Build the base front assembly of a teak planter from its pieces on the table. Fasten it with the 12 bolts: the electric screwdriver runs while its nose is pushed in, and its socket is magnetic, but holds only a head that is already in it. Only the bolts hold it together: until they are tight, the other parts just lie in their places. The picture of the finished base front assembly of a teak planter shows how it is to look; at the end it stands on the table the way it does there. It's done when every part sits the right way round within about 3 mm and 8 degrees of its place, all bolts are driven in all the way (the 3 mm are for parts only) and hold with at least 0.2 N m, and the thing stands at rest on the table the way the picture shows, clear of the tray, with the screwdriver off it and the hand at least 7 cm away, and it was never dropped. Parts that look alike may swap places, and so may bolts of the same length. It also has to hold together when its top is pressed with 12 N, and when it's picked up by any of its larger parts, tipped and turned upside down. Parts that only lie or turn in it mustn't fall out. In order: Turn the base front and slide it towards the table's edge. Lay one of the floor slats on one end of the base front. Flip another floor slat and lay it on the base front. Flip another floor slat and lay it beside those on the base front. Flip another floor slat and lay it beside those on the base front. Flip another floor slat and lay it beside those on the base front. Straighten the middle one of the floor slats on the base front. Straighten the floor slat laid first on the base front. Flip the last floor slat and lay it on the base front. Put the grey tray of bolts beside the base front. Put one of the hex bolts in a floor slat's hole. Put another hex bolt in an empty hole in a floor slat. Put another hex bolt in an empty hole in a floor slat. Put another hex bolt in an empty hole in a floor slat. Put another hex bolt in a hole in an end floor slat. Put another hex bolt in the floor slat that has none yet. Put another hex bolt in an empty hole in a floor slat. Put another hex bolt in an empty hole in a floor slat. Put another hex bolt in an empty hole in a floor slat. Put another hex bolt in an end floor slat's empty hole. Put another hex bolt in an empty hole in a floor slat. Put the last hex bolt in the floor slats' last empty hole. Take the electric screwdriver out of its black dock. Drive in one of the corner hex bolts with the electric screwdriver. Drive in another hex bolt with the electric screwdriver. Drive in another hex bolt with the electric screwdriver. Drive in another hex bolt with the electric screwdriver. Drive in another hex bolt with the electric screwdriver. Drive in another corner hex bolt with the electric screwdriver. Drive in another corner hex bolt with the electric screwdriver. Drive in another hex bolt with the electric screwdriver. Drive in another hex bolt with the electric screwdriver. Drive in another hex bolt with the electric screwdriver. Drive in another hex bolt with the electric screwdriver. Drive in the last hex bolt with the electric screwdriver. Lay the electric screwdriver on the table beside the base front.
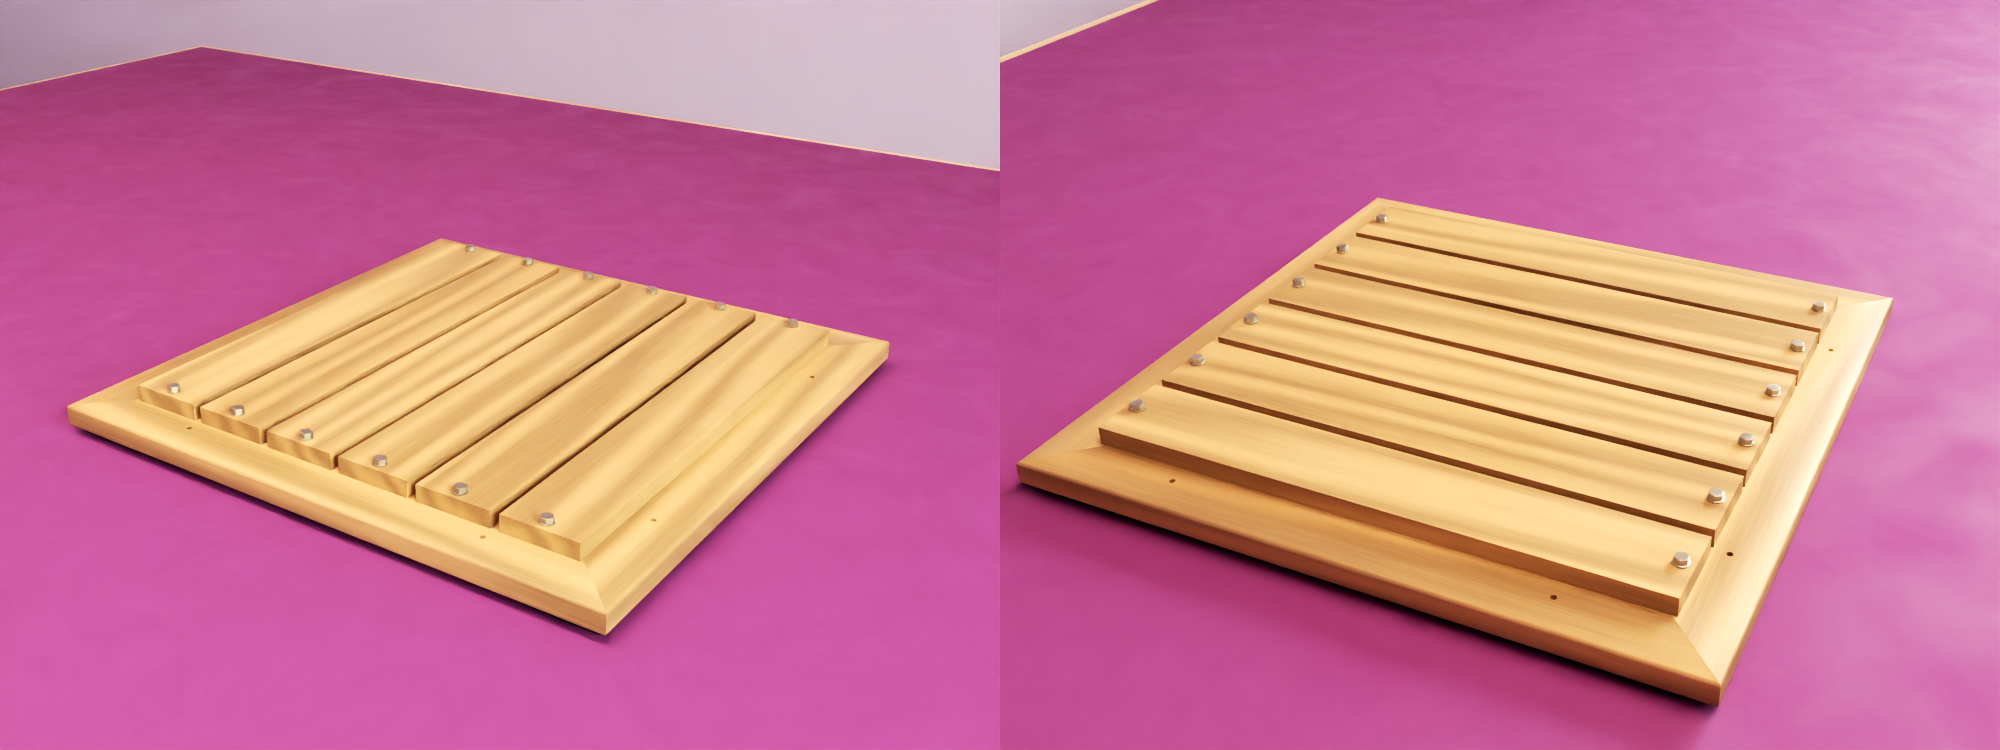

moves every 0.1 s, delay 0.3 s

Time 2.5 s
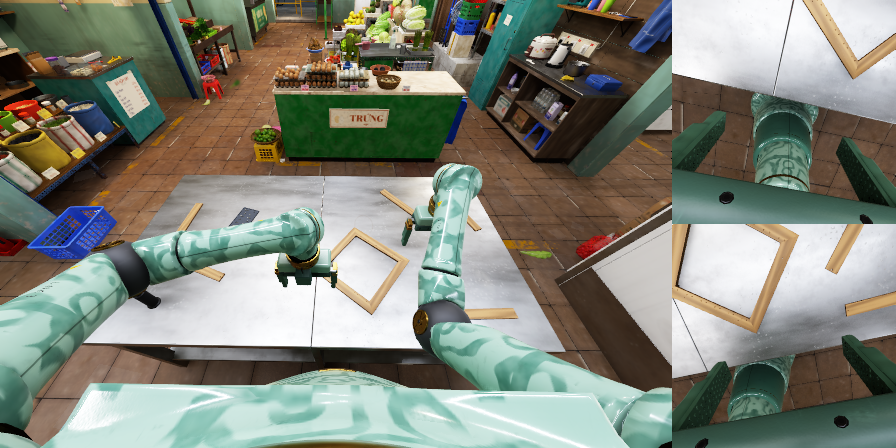C549 R560632342501600501600499499110e541601276 L478635312498600502600502499110e410581291 E501550

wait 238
L498499499
L491497497501501500500
R500499499 L481494496501502500500
L468492494501503499500
L458491492502503499500
L452490492502504499500
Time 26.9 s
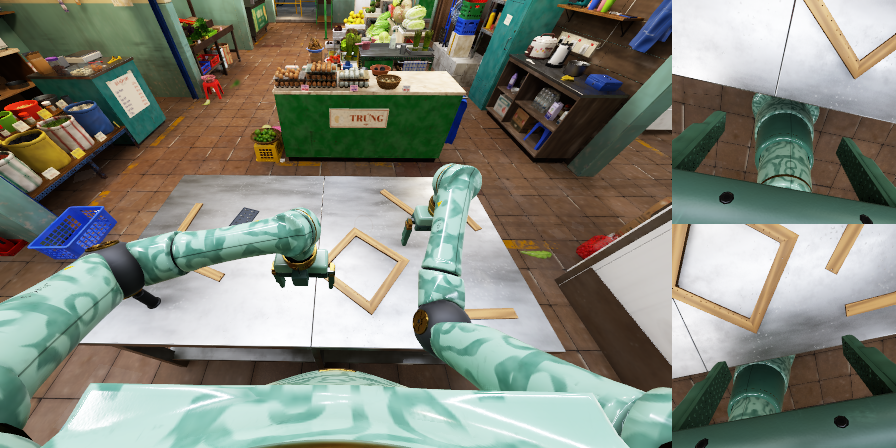C549 R560632342501600501600499499110e541601276 L474634311498600503600502498110e405580290 E501550

L450490493502505500500
L450489493502505500500
L450490491502504500500e458483463
L450491490503504500500
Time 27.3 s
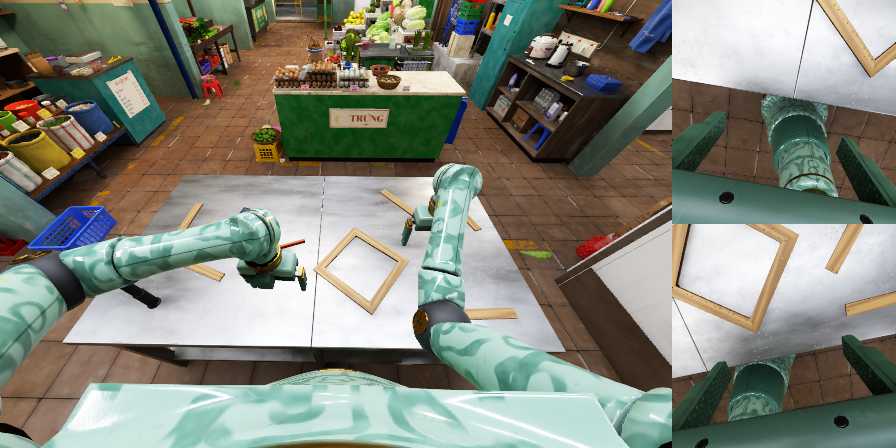C549 R560632342501600501600499499110e541601276 L455630308500600506600500492110e387575280 E501550

L450492490503504500500
L450491491502504500500
L451490492502504499500
L451488493502505499500
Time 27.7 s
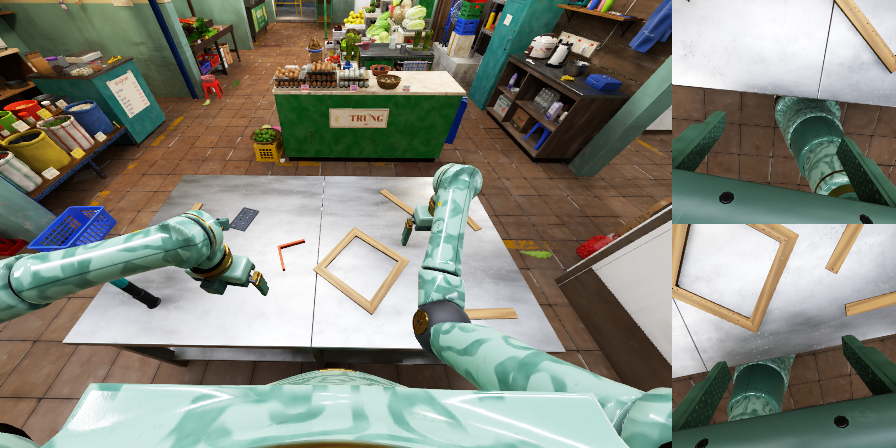C549 R560632342501600501600499499110e541601276 L434626304501599510599500485110e370566263 E501550

L450487492503505500500
L450488491503504500500
L450489491503504500500
L450489492502504500500
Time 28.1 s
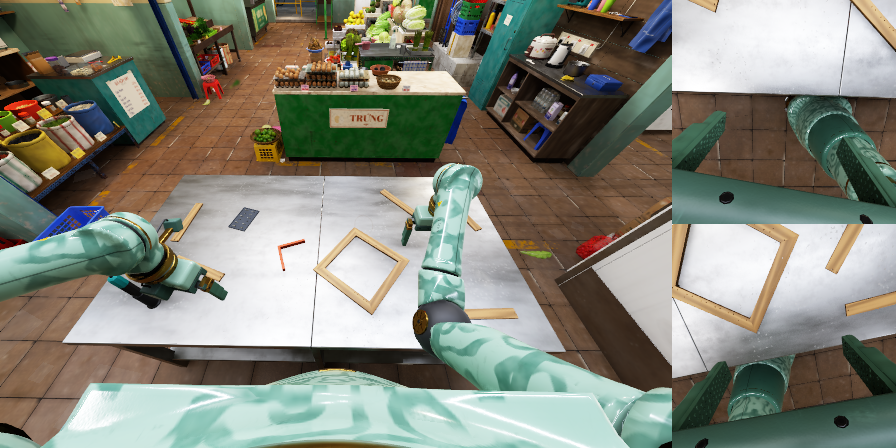C549 R560632342501600501600499499110e541601276 L413621300503599513598500478110e360549245 E501550

L451490491502505500500
L452490490503505500500
L452489489503504500500
L453489490503504500500e506480476
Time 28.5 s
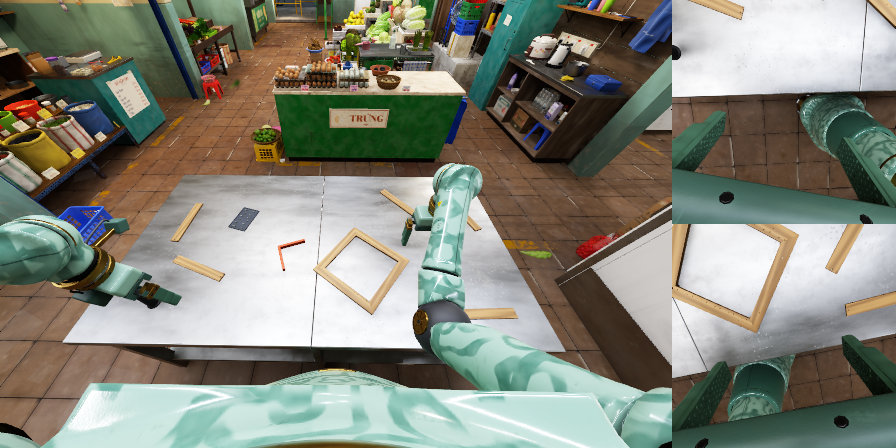C549 R560632342501600501600499499110e541601276 L392616297505598517596500472110e359531229 E501550

L456491492502504500500
L467494494502503500500
L480496495501502501500
L491498497
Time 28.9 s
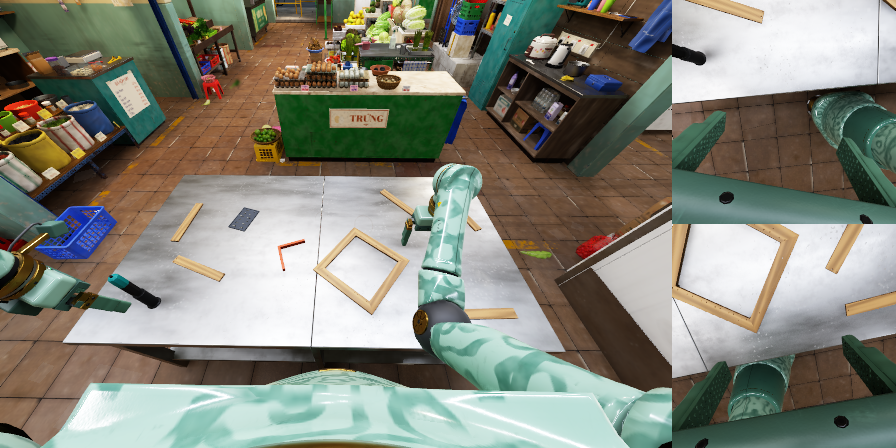C549 R560632342500600501600500499110e541601276 L372612292506598520594501467110e361522219 E501550

hold
L500500500500500500500
hold
hold
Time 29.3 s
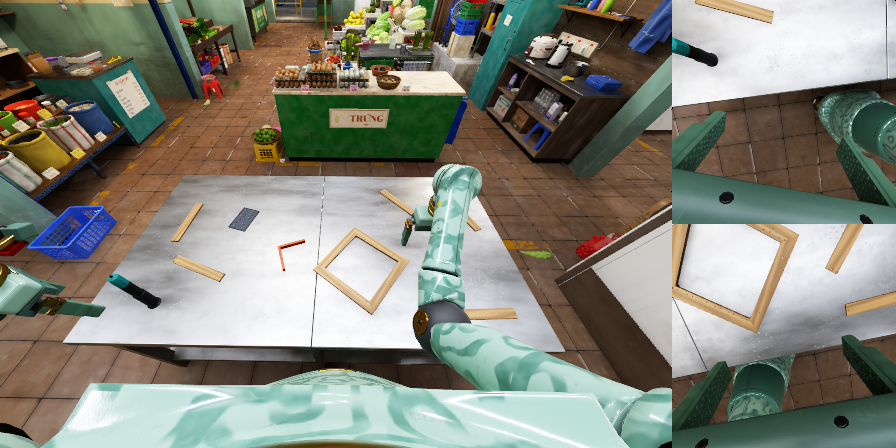C549 R560632342501600501600499499110e541601276 L367611291506598521594502465110e362520217 E501550

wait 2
R501500499
R505502497499500498500
R510504494498500494500
R516507490497499490500e507508492
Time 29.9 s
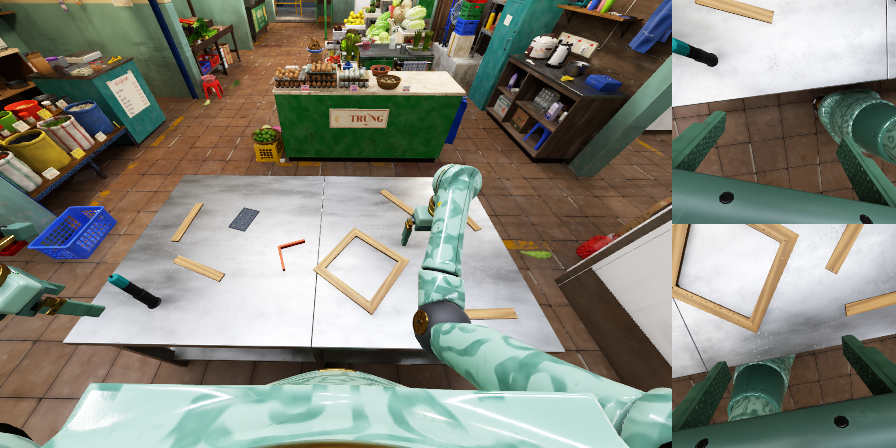C549 R560632342501600501600499499110e541601276 L367612291506598521594502465110e362520217 E501550

R523508485497498486500
R530508481495497482500e512513485 L501499499
R536507478494496478500
R542503476493494473500e518514480
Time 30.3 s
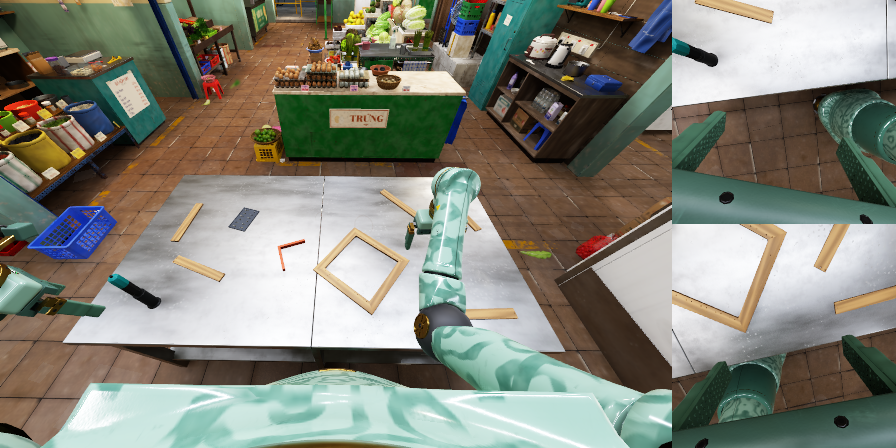C549 R565634339511599498599489500110e543603273 L367611291506598521594502465110e362520217 E501550

R548496477491491467500
R553484479489488459500
R554467486487484452500
R548449496485480447500
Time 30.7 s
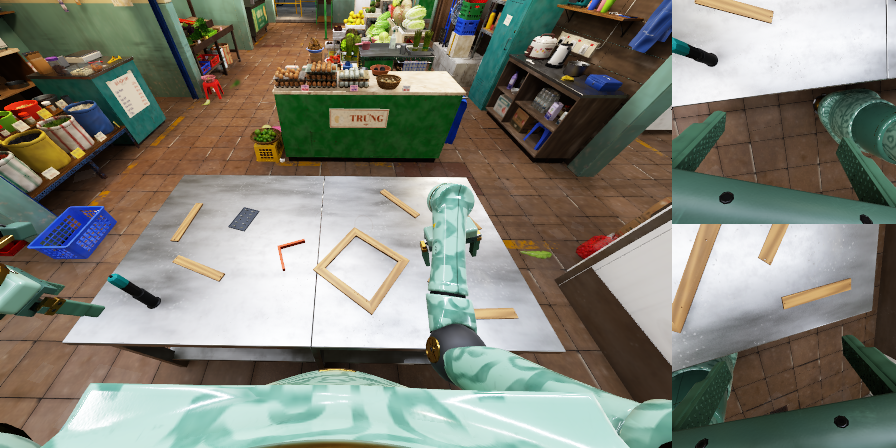C549 R581635330546589493589455510110e551609264 L367611291506598521594502465110e362520217 E501550

R534435507483477444500
R514427517481477443500
R493424525480478442500e528501488
R472424529478479439500
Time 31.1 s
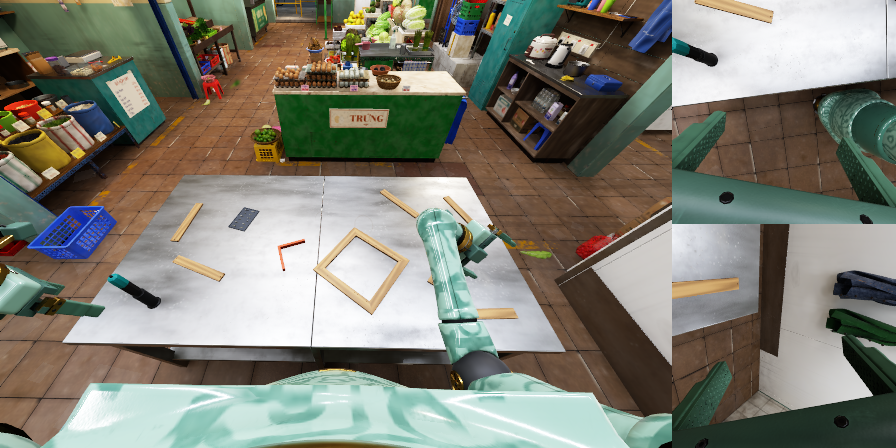C549 R601619327593535499533414539110e562613255 L367611291506598521594502465110e362520217 E501550

R452431530476482438500e531496491
R437442529476486437500
R429455525477491436500e535491495
R426467520479497435500
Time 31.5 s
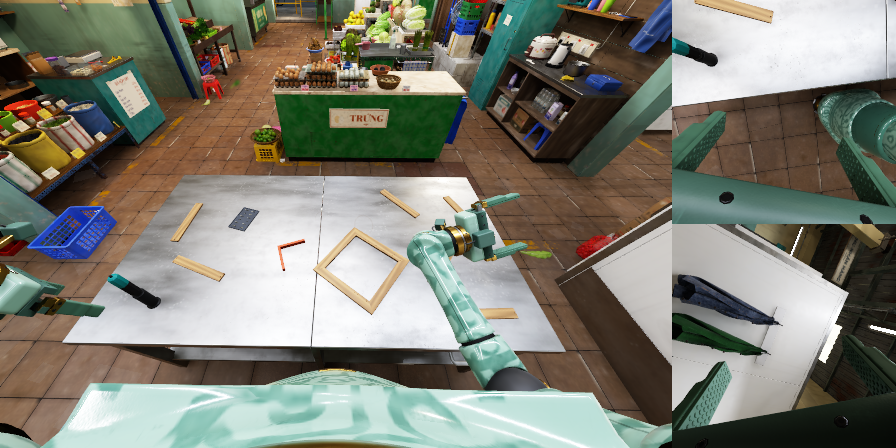C549 R595588337585458531448439560110e574612251 L367611291506598521594502465110e362520217 E501550

R428480516482502435500
R435490513486506436500
R445500512490509437500e539477503
R456509513493510440500
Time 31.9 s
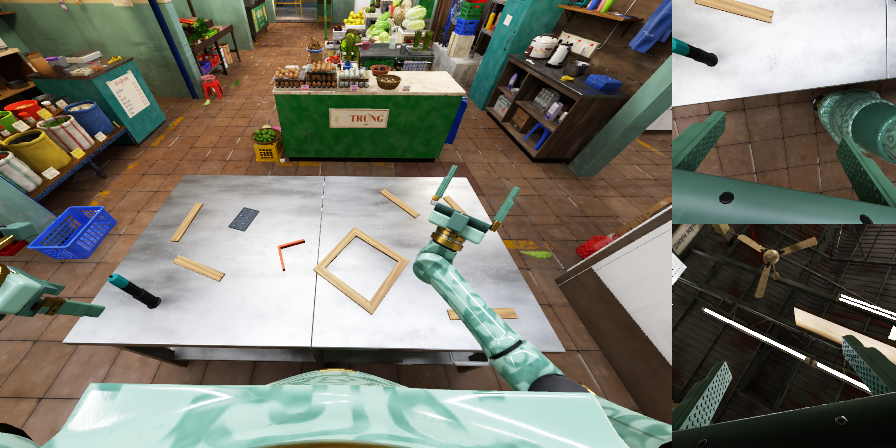C549 R565573346521421558424525560110e589608250 L367611291506598521594502465110e362520217 E501550

R468517516494510445500e532476507
R478524519493509450500e528477508
R488528521491508454500
R496530521489506459500e518480509
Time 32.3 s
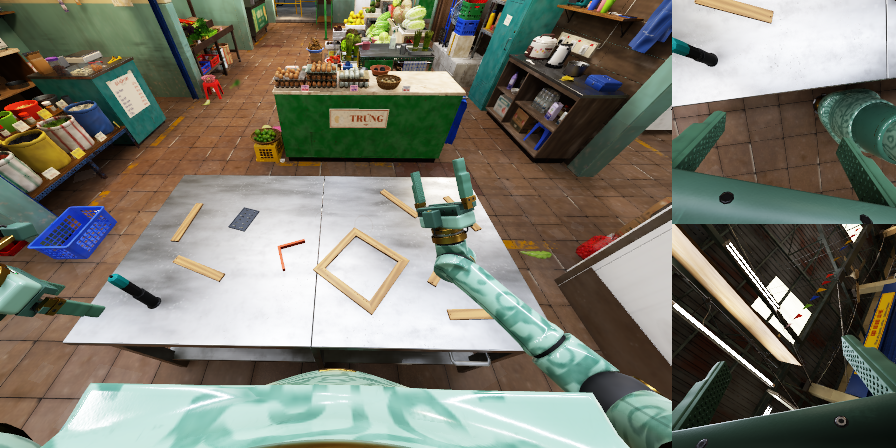C549 R544575352464438570482578560110e602600251 L367611291506598521594502465110e362520217 E501550

R502532519487503462500
R506533515486501465500
R510533510486499467500e511484509
R512530503486496468500e510484509
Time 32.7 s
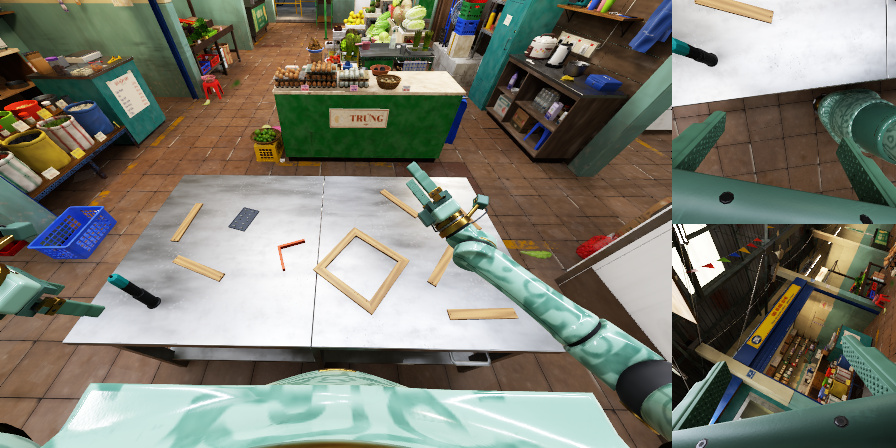C549 R540587360444479580540578548110e610591255 L367611291506598521594502465110e362520217 E501550

R513529496486493469500e510484508
R515527491487492470500e508485508
R517524487487490471500e508486507
R519521483487488473500e507486507
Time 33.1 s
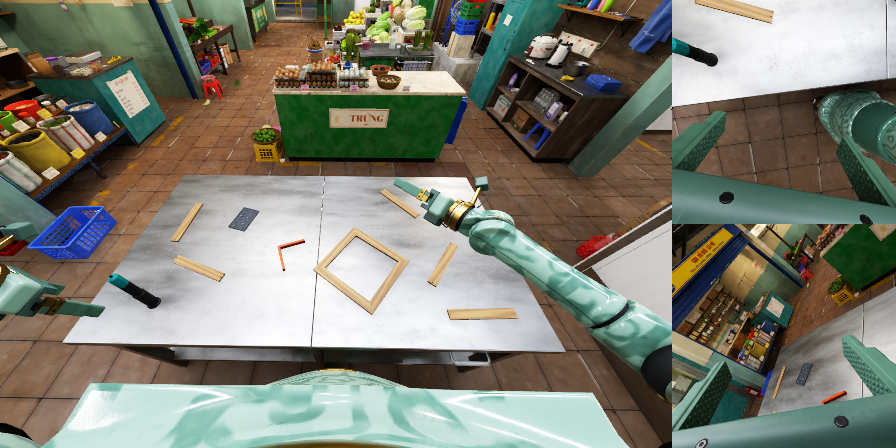C549 R544600363441523578572558537110e614585258 L367611291506598521594502465110e362520217 E501550

R520517480488487475500e507486506
R521513478489486477500e506486505
R522510476489484478500e506487505
R522507476490484480500
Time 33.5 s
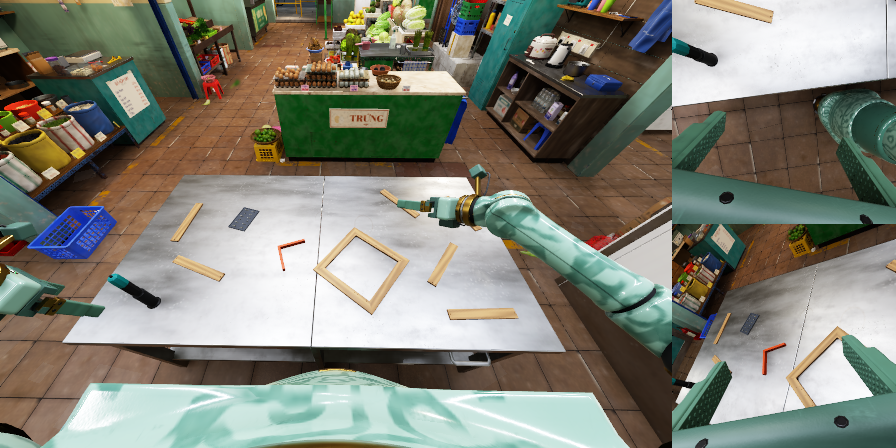C549 R551610357447558562585533542110e617579261 L367611291506598521594502465110e362520217 E501550

R522504477491484481500e505489504
R522501478492484483500
R521499480492485485500e503492503
R521498481493486486500
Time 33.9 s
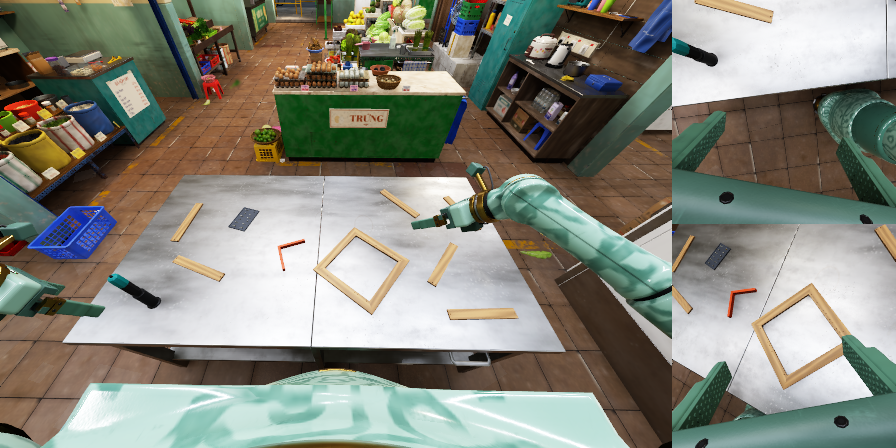C549 R561613347457580541581513558110e620574262 L367611291506598521594502465110e362520217 E501550

R519497483494487488500e502494502
R518496485494488489500
R516496487495489491500
R514496490496491492500e501496501
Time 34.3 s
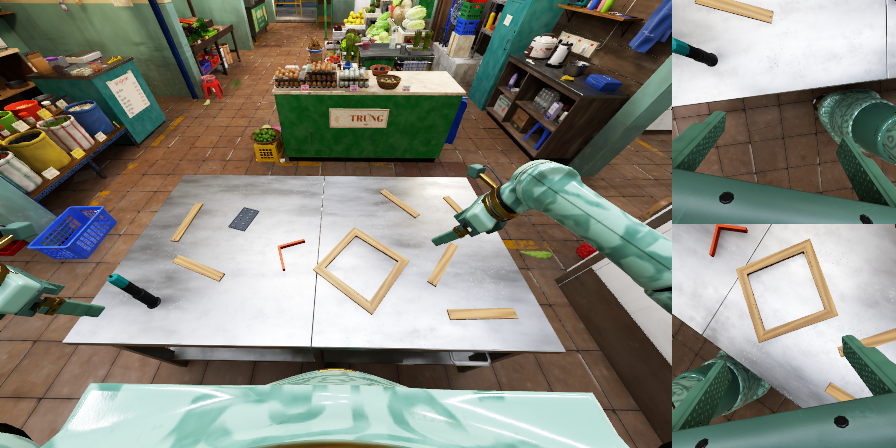C549 R569613339469592525568503573110e622570263 L367611291506598521594502465110e362520217 E501550

R511496492497493494500
R508497493497494496500
R506498495498495497500
R504498497
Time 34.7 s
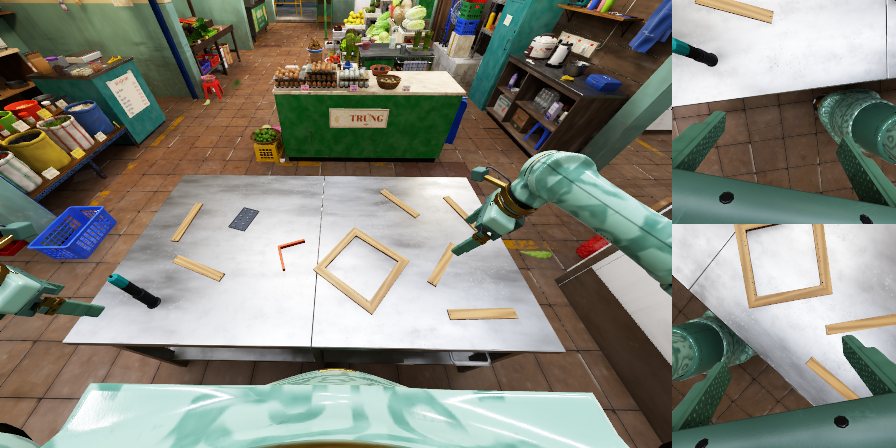C549 R576611334478596515556500583110e623568263 L367611291506598521594502465110e362520217 E501550

R502499499499499499500
hold
hold
hold
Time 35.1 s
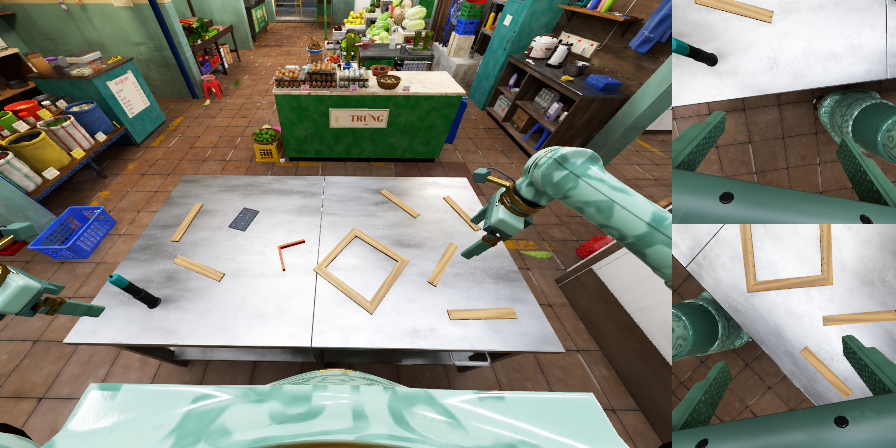C549 R578610332481597512551500586110e623567263 L367611291506598521594502465110e362520217 E501550

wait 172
L500500501
R500503500 L500501502
R500507500 L501505502
R500511499e502509500 L501510501
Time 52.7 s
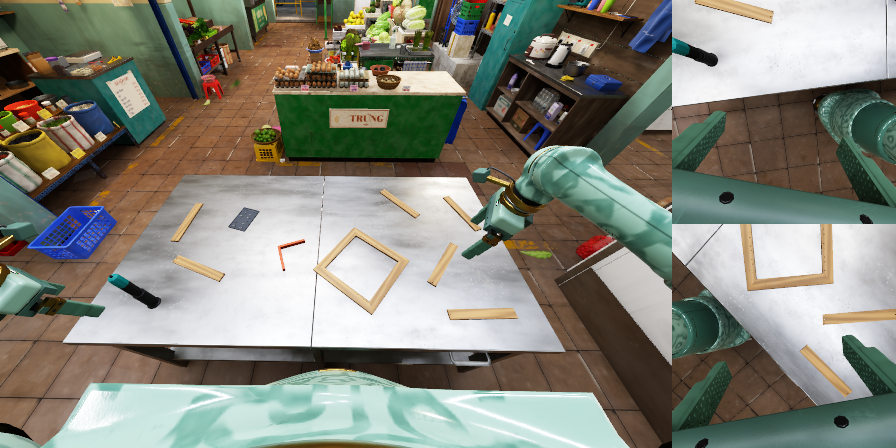C549 R578611332481598511551500586110e623567263 L367611291506598521594502465110e362520217 E501550

R500515499e503513501 L500515500e503509504
R500518500e503516501 L500518500e503511504
R500520501e503518501 L500520500e502515504
R500524500e502521500 L500523500e502519503
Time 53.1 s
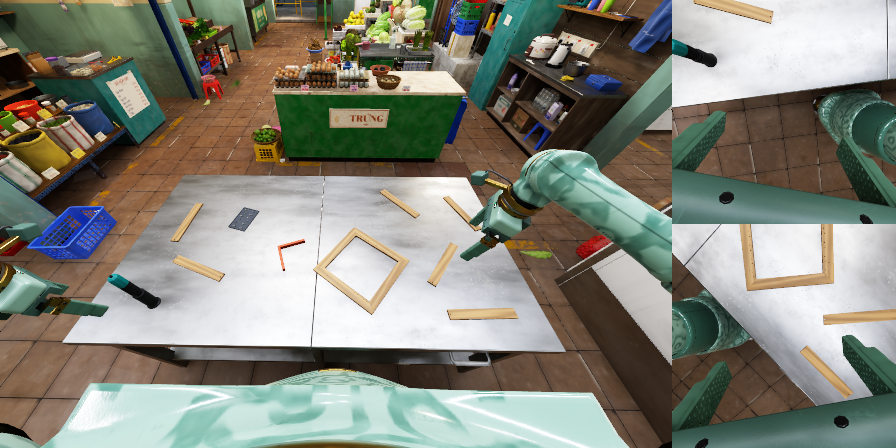C549 R578612332481598511551500586110e623568263 L367612292506598521594502465110e362521218 E501550

R500527499e502525500 L500527499e502522503
R500530499e503528501 L500531499e502526504
R500533500e504531502 L500533500e503528504
R501535500e505534503 L500535500e505530504
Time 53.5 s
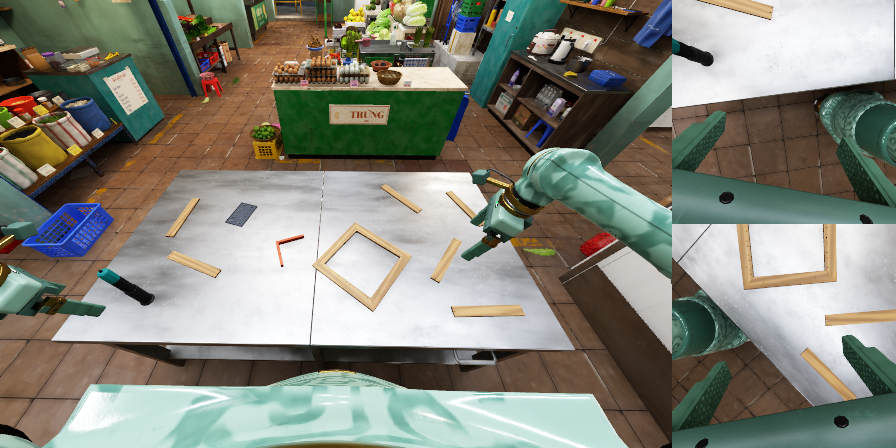C549 R578612332481598511551500586110e624567263 L367612291506598521594502465110e362518219 E501550

R500537500e506536504 L500536500e506531504
R500538500e508538505 L500538500e508533505
R500539500e511540506 L500539500e510533505
R500540500e513542507 L500540500e513534505
